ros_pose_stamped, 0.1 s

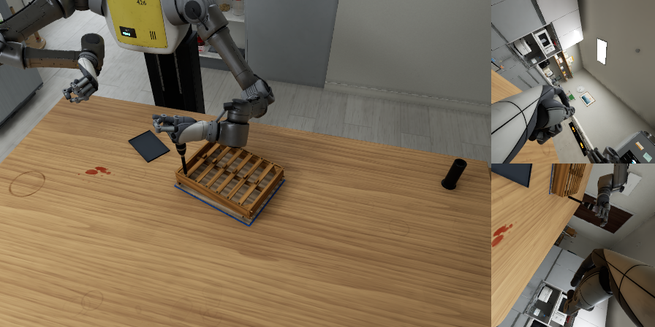R 541 -59 1022, 89 -39 -23, 41 91 3, 0, tips 18 39 122, 19 63 124, 7 47 80, -11 43 71. L 582 284 1064, -31 -93 18, -95 28 -14, 0, tips 25 -83 120, 25 -85 101, 5 -35 63, -12 -32 57. Base. Camera 1395 764 1816, -66 -18 -73, -25 97 -1
right_pose: {position: {x: 0.5413, y: -0.0588, z: 1.0216}, orientation: {x: 0.174, y: 0.763, z: -0.119, w: 0.611}}
right_gripper: {position: 0.0002}
right_thumb: {thumb_x: 0.0177, thumb_y: 0.0387, thumb_z: 0.1222}
right_index: {index_x: 0.0187, index_y: 0.0632, index_z: 0.1239}
right_middle: {middle_x: 0.0072, middle_y: 0.0470, middle_z: 0.0796}
right_ring: {ring_x: -0.0106, ring_y: 0.0432, ring_z: 0.0715}
left_pose: {position: {x: 0.5817, y: 0.2843, z: 1.0638}, orientation: {x: 0.337, y: -0.543, z: 0.495, w: 0.589}}
left_gripper: {position: 0.0000}
left_thumb: {thumb_x: 0.0250, thumb_y: -0.0826, thumb_z: 0.1203}
left_index: {index_x: 0.0254, index_y: -0.0849, index_z: 0.1008}
left_middle: {middle_x: 0.0054, middle_y: -0.0354, middle_z: 0.0627}
left_ring: {ring_x: -0.0124, ring_y: -0.0323, ring_z: 0.0575}
base: {forward: 0.0000, left: 0.0000, turn_left: 0.000}

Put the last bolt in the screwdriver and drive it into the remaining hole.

right_pose: {position: {x: 0.5412, y: -0.0587, z: 1.0216}, orientation: {x: 0.174, y: 0.763, z: -0.118, w: 0.611}}
right_gripper: {position: 0.0000}
right_thumb: {thumb_x: 0.0178, thumb_y: 0.0386, thumb_z: 0.1222}
right_index: {index_x: 0.0187, index_y: 0.0630, index_z: 0.1238}
right_middle: {middle_x: 0.0071, middle_y: 0.0468, middle_z: 0.0795}
right_ring: {ring_x: -0.0106, ring_y: 0.0432, ring_z: 0.0716}
left_pose: {position: {x: 0.5812, y: 0.2839, z: 1.0625}, orientation: {x: 0.338, y: -0.545, z: 0.493, w: 0.588}}
left_thumb: {thumb_x: 0.0282, thumb_y: -0.0953, thumb_z: 0.1097}
left_index: {index_x: 0.0250, index_y: -0.0783, index_z: 0.0996}
left_middle: {middle_x: 0.0052, middle_y: -0.0392, middle_z: 0.0602}
left_ring: {ring_x: -0.0126, ring_y: -0.0349, ring_z: 0.0542}
base: {forward: 0.0000, left: -0.0002, turn_left: 0.000}
